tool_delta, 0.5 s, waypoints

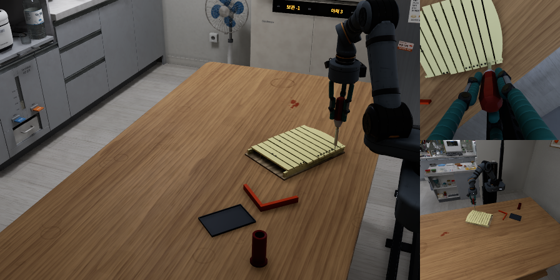R 437 777 1542, 1 100 2, 43 -2 90, 32. Base. Camera 945, -1 49 87, 100 2 0

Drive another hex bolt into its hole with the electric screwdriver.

R501499504500500500487 B500500500
